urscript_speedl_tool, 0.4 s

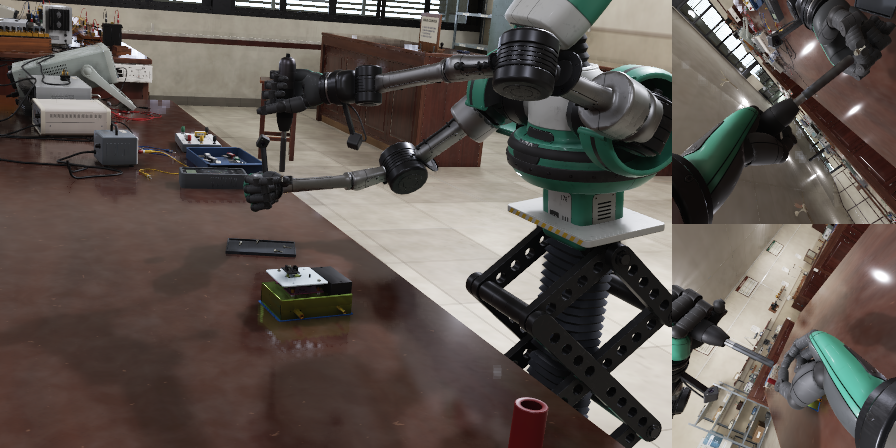R -75 360 1632, 65 -24 -72, -75 0 -67, 0, tips 19 41 106, 19 53 108, 7 45 64, -10 42 57, -22 41 52. L -140 205 1612, -95 10 -28, 27 -14 -95, 0, tips 35 -64 103, 20 -40 66, 5 -38 66, -9 -35 62, -22 -33 59. Base. Camera 540, 2 26 97, 100 -8 0

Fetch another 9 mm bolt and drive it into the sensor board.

speedl(in_tool([0.006, 0.000, 0.004, 0.06, 0.00, 0.01]), a=5) # right
rq_move(255) # right
set_thumb([0.000, 0.000, 0.000]) # right
set_index([0.000, 0.000, 0.000]) # right
set_middle([0.000, 0.000, 0.000]) # right
set_ring([0.000, 0.000, 0.000]) # right
set_little([0.000, 0.000, 0.000]) # right
speedl(in_tool([0.000, 0.000, 0.000, 0.00, 0.00, 0.00]), a=5) # left
rq_move(255) # left
set_thumb([0.000, 0.000, 0.000]) # left
set_index([0.000, 0.000, 0.000]) # left
set_middle([0.000, 0.000, 0.000]) # left
set_ring([0.000, 0.000, 0.000]) # left
set_little([0.000, 0.000, 0.000]) # left
set_base([0.000, 0.000, 0.000])
